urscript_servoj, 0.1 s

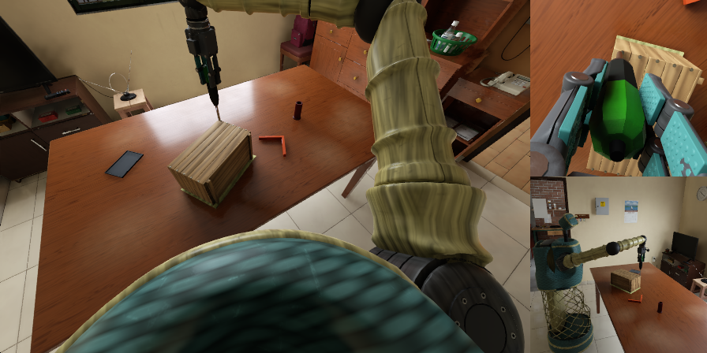R joints 114 23 74 81 -67 -87 102, 834 -22 343, 0 2 -100, -74 -67 -2, 31. Torso joints 597. Base. Head -16 54. Camera 120 -20 676, 56 -17 -81, -28 -96 0
servoj([1.9881, 0.4074, 1.2955, 1.4073, -1.1709, -1.5220, 1.7775])
rq_move(184)
set_torso([0.597])
set_base([0.000, 0.000, 0.0000])
set_head([-0.2879, 0.9425])

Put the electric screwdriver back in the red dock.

servoj([1.9811, 0.4002, 1.2860, 1.4025, -1.1762, -1.5242, 1.7763])
rq_move(206)
set_base([0.000, 0.000, -0.0005])
